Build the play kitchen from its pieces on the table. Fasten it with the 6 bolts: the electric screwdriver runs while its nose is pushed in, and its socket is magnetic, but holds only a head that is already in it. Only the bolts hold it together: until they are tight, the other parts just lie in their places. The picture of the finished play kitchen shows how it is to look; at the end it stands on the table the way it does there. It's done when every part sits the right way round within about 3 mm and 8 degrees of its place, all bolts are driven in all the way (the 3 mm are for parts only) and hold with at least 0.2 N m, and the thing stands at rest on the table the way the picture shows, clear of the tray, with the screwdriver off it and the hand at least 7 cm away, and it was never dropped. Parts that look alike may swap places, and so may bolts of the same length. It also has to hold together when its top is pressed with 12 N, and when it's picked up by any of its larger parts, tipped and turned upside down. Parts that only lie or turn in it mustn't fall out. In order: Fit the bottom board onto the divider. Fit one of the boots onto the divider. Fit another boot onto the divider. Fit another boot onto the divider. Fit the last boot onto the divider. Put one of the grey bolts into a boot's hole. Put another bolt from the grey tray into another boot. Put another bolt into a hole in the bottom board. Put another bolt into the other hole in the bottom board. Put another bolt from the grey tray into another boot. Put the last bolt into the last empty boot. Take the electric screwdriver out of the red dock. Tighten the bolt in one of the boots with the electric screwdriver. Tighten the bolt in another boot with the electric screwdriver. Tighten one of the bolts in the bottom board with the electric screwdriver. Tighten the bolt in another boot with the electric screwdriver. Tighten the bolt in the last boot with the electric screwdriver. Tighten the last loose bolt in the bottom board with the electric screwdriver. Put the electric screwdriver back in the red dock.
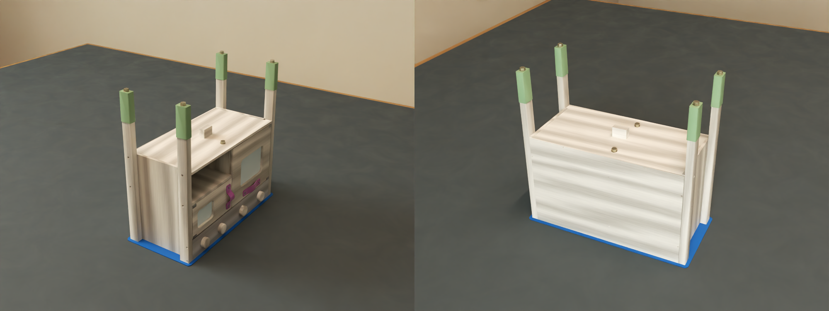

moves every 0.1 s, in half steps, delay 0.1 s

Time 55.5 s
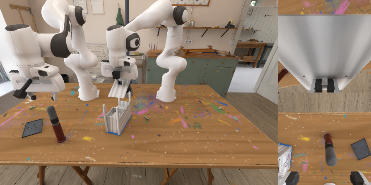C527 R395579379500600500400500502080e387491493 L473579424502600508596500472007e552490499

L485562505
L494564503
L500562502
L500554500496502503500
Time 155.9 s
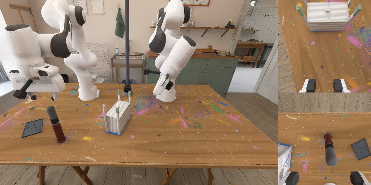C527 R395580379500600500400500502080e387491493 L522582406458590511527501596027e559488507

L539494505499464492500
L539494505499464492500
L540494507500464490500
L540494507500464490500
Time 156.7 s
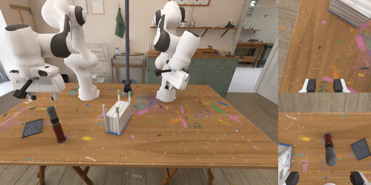C527 R395580379500600500400500502080e387491493 L539580408471595490472501596027e556489523

L540496507505464491500
L538496508505466491500
L538496506505464491500
L538496508505464491500
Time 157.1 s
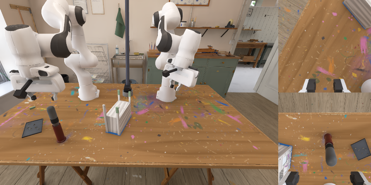C527 R395580379500600500400500502080e387491493 L548579409479597486447501585027e553490528

L540494509505464493500
L540492509507464493500
L540494509507464493500
L540494507507464495500
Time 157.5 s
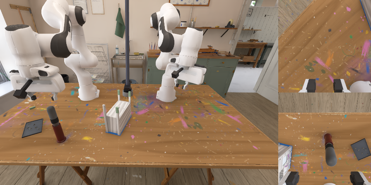C527 R395580379500600500400500502080e387491493 L557578411489598486426501567027e549491531

L540494507507464495500e477504498
L540494507509464494500
L540494509509464494500
L544496511510464496500
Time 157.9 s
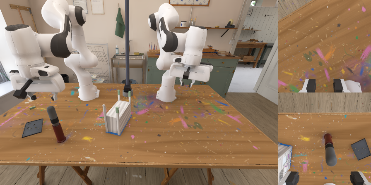C527 R395580379500600500400500502080e387491493 L566577412496599490410501544027e545492531

L548494510508466497500
L557494513510466496500
L564492515510464498500
L570492516508468499500
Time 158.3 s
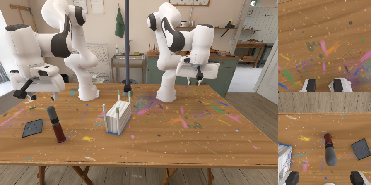C527 R395580379500600500400500502080e387491493 L577575415500600495402501519027e543492529

L572490516506476499500e497498480
L568492517504484499500
L557492514502492500500
L542494509
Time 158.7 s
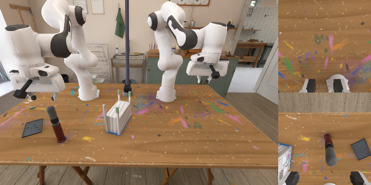C527 R395580379500600500400500502080e387491493 L592574418500600499400500503027e543492525

L527494503
L513498502
L504500501
hold
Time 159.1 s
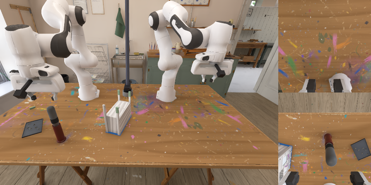C527 R395580379500600500400500502080e387491493 L597573419500600499400500502027e544491524

hold
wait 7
R495502505
R488506510
R475510521
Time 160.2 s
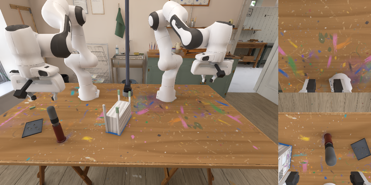C527 R394580380500600500400500502080e387491493 L597573419501600499400501502027e544491524

R459516533
R443520546500504500500
R435526558498508500500
R432528563498510500460
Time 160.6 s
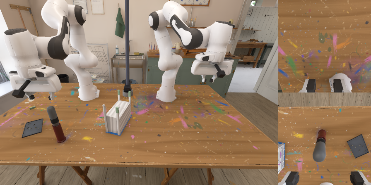C527 R385584388500600500400500504080e386490499 L597573419501600499400501502027e544491524

R426532566498514500460
R424532564498518500460
R424530564496520501460
R426530564496522501467
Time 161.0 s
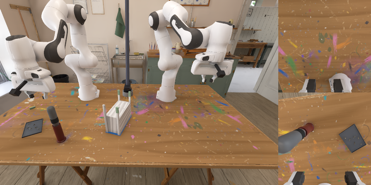C527 R369590401500600498401500515056e383488509 L597573419500600499400501502027e544491524

R426530566498522500500
R424530566498522502500
R424528566496522503500
R426530566496522503500
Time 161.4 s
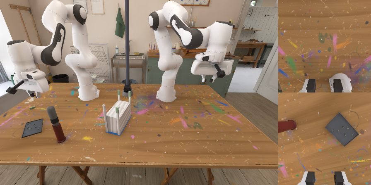C527 R353597416499600495405500531030e382488517 L597573419500600499400501502027e544491524

R428530563496522503500
R426532564498522502500
R426534564498522502500
R424538566496522503500
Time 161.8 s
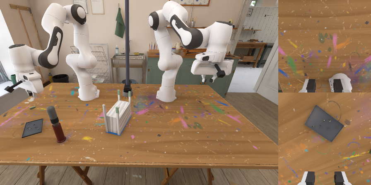C527 R337603430497600493411500546030e382488521 L597573419501600499400501502027e544491524

R424538564496522503500
R421536562496522503500
R423538560498522502500
R425542560499522504500
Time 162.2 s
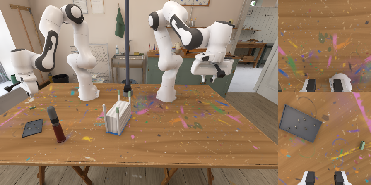C527 R320611443495599491420501560030e379488520 L597573419501600499400501502027e544491524

R427546561499522504500
R431548559496520503500
R433550556498516502500
R439554549501512504500
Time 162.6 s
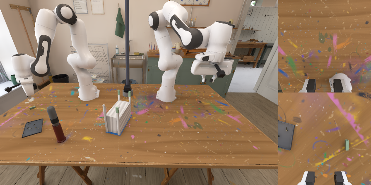C527 R306621456492599490430501571030e372489512 L597573419501600499400501502027e544491524

R446558542501508504500
R461558531
R473552523500502502500
R486544515500502502500
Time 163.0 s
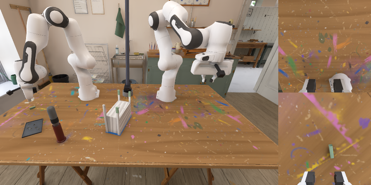C527 R296632465490599490433501574030e364493496 L597573419501600499400501502027e544491524

R495534507
R498520500
hold
hold
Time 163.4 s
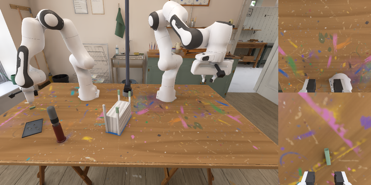C527 R294638467490599490434500575030e358497490 L597573419501600499400501502027e544491524

hold
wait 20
R500502500500500500494
R498506502
R497510505500498500500
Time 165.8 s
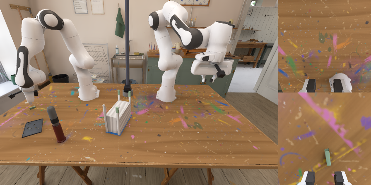C527 R294638466490599491434500575026e358497489 L597573419501600499400501502027e544491524

R497518507498492502500
R499526504495486505500
R499532506495484505500
R498532502495484505500
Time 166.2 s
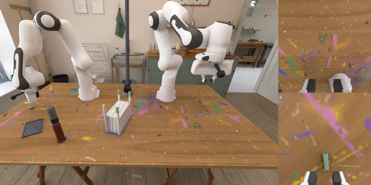C527 R294643468488598488428500570024e352500489 L597573419501600499400501502027e544491524

R500530502496488503500
R500526502496492501500
R500522500
R502520500
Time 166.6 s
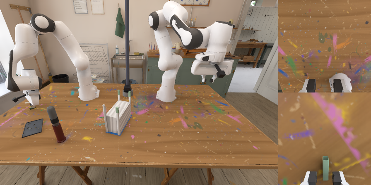C527 R294648468487598484423500564024e341505493 L597573419501600499400501502027e544491524

R502514500
hold
R500504500
hold
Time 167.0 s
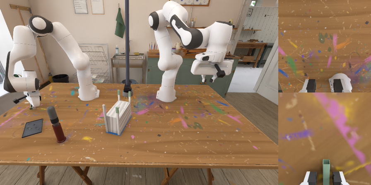C527 R294651468487598484423500564024e336508495 L597573419501600499400501502027e544491524

R502502500500500500476
hold
hold
hold
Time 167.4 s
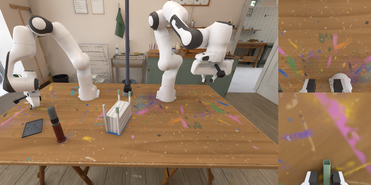C527 R294651468487598484423500564014e336508495 L597573419501600499400501502027e544491524

hold
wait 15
R498494500
R496482501
R496460501
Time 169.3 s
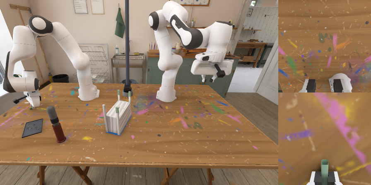C527 R294650468487598484423501564008e337508495 L597573419501600499400501502027e544491524

R498434500
R510422496502502502500
R534432488504504497500
R552444481505506495500
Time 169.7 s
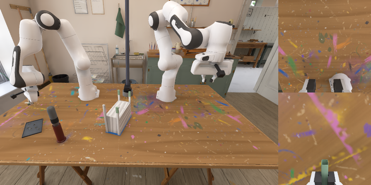C527 R294639468488598484423501564008e353498494 L597573419501600499400501502027e544491524

R561454477507508493500
R567466476507508491500
R571470476506508489500
R580466472509512482500
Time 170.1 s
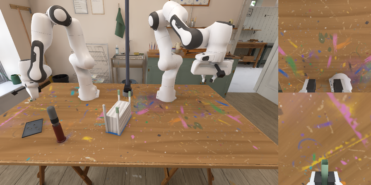C527 R306629463491599490428501569008e368491503 L597573419501600499400501502027e544491524

R588464471513518480500
R592464468512520478500
R590466468512518474500
R590468466511518472500e536498522
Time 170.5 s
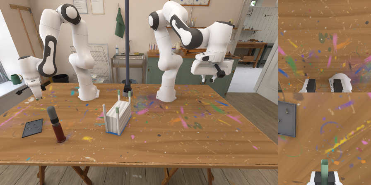C527 R324623457503600498437503578008e379488514 L597573419501600499400501502027e544491524

R589470464511520472500
R589470464512520474500
R589470464509518472500
R589470462507518470500
